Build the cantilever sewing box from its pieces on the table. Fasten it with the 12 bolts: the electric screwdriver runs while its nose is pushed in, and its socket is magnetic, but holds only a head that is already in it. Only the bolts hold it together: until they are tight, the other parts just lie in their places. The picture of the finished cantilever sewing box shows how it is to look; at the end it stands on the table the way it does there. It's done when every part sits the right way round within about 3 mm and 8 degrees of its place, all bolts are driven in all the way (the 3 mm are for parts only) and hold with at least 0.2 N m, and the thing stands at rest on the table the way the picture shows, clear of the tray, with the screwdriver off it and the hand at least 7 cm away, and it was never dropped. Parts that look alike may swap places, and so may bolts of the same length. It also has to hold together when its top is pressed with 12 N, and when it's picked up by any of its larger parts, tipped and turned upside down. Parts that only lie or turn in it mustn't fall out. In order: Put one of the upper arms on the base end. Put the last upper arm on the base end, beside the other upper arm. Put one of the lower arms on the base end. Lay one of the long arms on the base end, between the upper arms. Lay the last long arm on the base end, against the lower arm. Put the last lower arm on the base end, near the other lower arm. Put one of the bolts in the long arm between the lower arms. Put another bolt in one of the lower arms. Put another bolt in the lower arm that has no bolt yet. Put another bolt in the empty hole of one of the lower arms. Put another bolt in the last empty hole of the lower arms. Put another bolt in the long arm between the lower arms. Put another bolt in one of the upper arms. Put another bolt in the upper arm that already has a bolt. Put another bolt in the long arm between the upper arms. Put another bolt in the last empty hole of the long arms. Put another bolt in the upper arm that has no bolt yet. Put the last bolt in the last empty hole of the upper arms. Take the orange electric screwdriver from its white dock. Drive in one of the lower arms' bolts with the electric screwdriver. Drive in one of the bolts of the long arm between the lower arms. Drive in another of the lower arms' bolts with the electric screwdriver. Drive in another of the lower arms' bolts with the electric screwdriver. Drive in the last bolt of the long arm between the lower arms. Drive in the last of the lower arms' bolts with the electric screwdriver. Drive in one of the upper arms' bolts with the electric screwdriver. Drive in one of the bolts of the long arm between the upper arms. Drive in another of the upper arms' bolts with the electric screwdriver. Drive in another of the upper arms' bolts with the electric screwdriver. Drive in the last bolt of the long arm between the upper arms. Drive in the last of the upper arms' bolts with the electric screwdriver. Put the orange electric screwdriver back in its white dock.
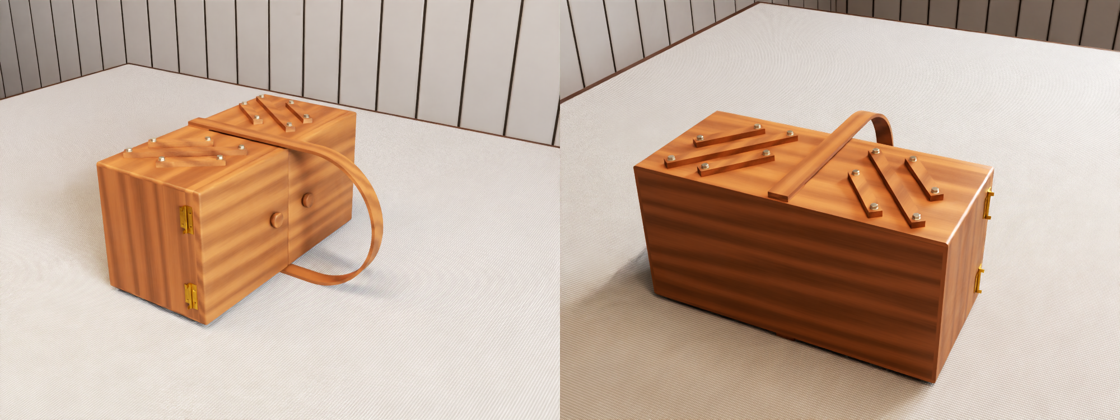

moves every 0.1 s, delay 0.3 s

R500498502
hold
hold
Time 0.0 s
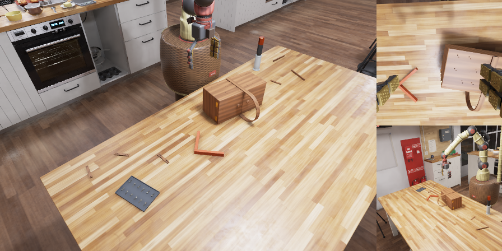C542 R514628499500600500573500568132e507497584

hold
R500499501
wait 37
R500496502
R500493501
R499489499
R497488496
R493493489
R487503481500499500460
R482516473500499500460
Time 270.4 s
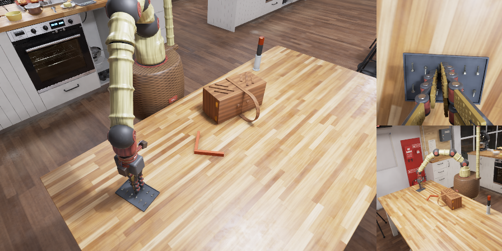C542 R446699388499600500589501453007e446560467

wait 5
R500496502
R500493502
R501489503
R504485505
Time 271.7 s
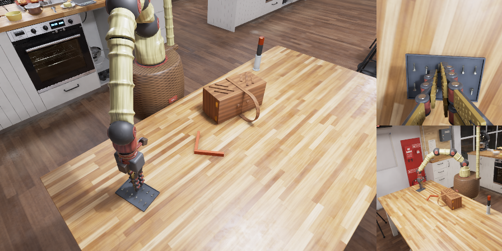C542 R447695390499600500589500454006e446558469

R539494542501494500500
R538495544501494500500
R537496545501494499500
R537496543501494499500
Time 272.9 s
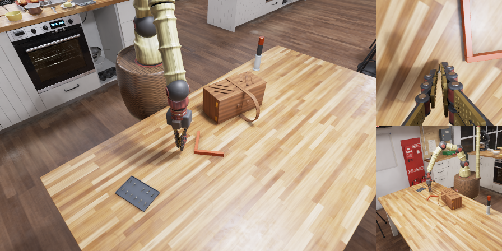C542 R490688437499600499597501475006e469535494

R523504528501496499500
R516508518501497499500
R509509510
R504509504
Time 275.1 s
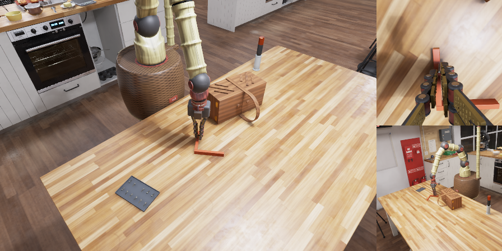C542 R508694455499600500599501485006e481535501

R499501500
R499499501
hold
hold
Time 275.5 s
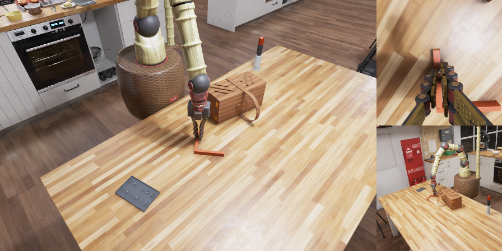C542 R508695455499600500599501485006e482535501

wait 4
R499498500500500500515
R500498500500500500504
R500498500501500499500
R500498502503500499500
R499498502507500499500
R499498502512500498500
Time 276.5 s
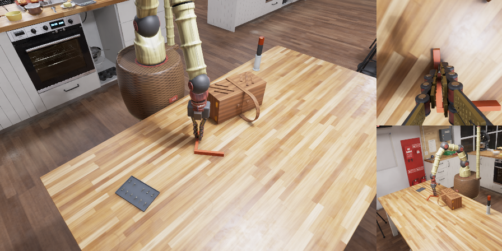C542 R508695455499600500599501485006e482535501

R499497502516500497500
R499498502518500497500
R500498502519500497500
R500499502520500497500
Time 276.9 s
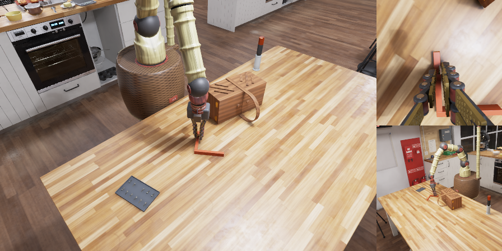C542 R508694456501599512599501485010e481537498

R500498501519500497500
R500498500519500496500
R500499499519500496500
R499499498520500497500
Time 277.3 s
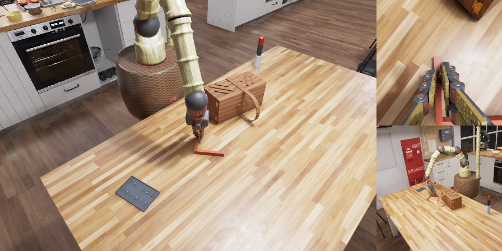C542 R508694456505593538599501485010e480544488

R499500498520500497500
R499500498519500497500
R499500499519500497500
R499500499519500497500
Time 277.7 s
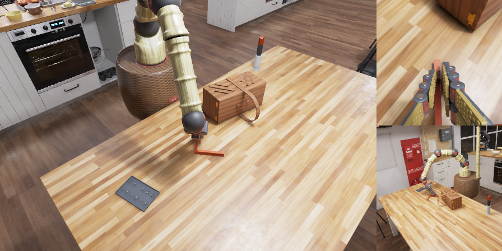C542 R508694455508579561599501486010e479557477

R499501500520500497500
R498501500520500498500
R499501501519500498500
R499502500518500497500
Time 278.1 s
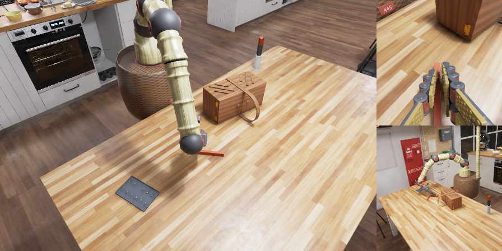C542 R508695453511557582599500486010e478578465

R499502501516500498500
R499501501512501498500
R500499502507501499500
hold
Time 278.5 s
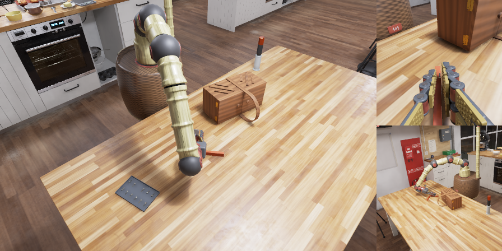C542 R507696452513537592599500486010e477593460

hold
hold
hold
hold
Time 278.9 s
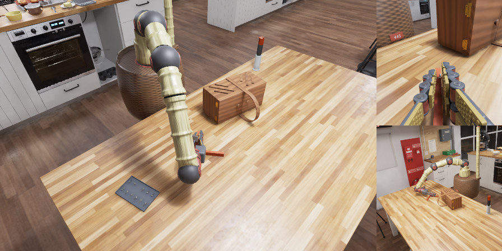C542 R507696452514528595599500486010e477602459

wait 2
R501499502
R501500503
R501501503
hold
R500500501
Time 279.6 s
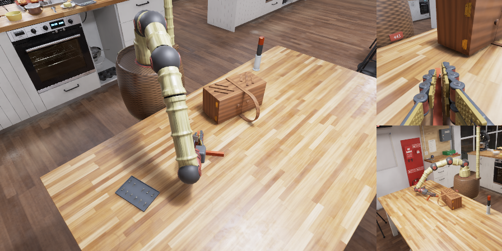C542 R507696453514528595599501486010e477602459

R500498501
hold
hold
hold
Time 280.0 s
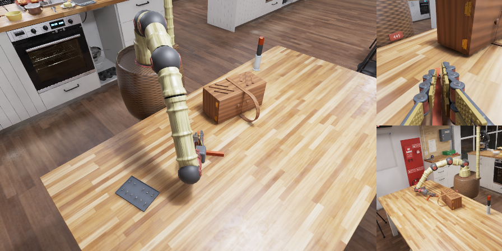C542 R508697453514528595599501486010e477603459

hold
hold
R500498502500499500490
hold
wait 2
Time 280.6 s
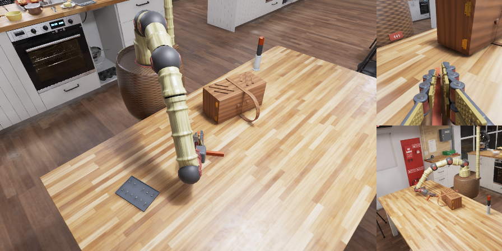C542 R508696453514528595599501486010e477603459

hold
hold
hold
hold
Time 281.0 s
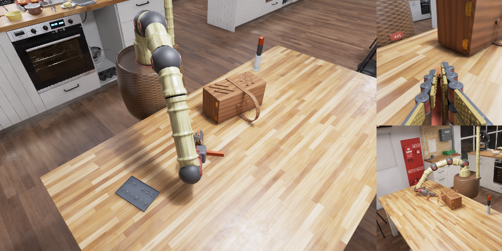C542 R508696453513528595599501486007e477603459

hold
hold
hold
hold
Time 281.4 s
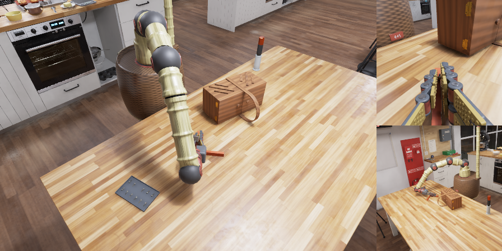C542 R508696453513528595599501486006e477603459

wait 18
R500497501
R500495501
R500490502
R501484503499500500500
R503478505497500500500
R506473507495500499500
R509471513492499498500
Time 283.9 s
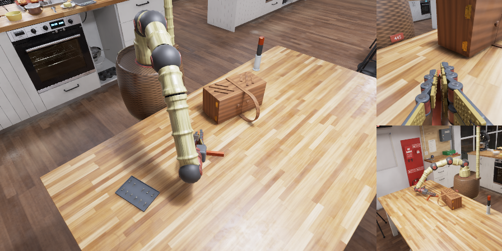C542 R508694453513528595599501486006e477601459

R512471518489499497500
R514470521486498497500
R514469523485498496500
R515467523485497496500
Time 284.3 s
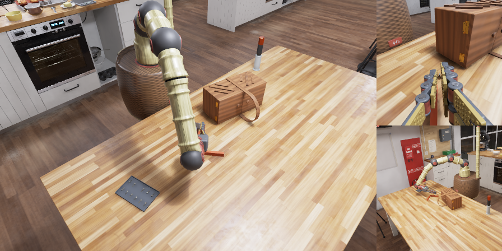C542 R510684457513535593599497487006e478587462

R516466524485497496500
R517466523485497497500
R518467523485496497500
R518468524485496497500
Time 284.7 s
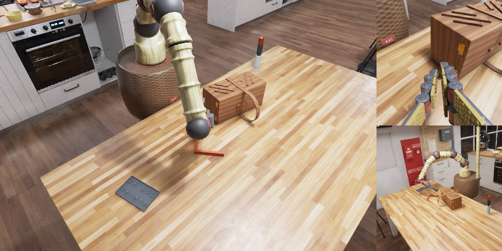C542 R516672466513553584599490491006e480562472

R519468527485495496500
R521470530483495496500
R524474533481494496500
R528481537479493496500
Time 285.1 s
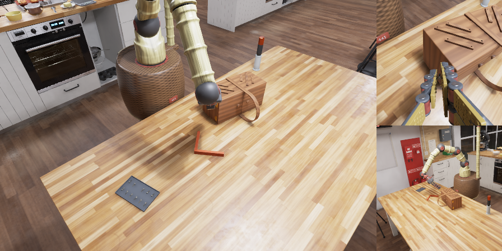C542 R524659477512571570599483500006e482535494

R531488540478491496500
R533494543478490497500
R534496546478490497500
R535497547479490497500
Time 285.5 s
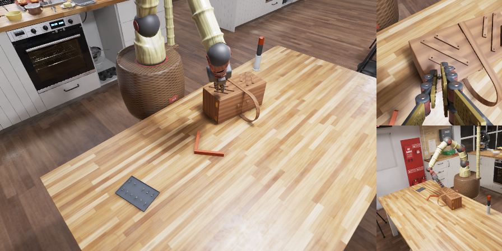C542 R535651491510587548597480515006e481519518

R533497548480489497500
R532498547482489498500
R532496546484488499500
R534496545486488500500
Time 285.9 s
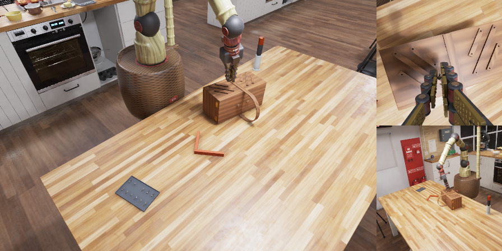C542 R548651508508597524593484532006e481512534

R534496544487488500500
R531499541490489500500
R527502536492491500500
R520507527495493500500
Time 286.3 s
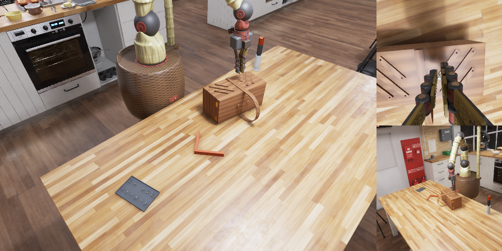C542 R562650526506600502586494550006e484510549

R513510517498495500500
R505510508
R501507503
R498504501
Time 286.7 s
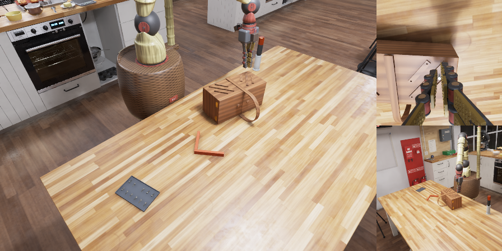C542 R573653540506599491579501561006e493513557

hold
hold
hold
hold
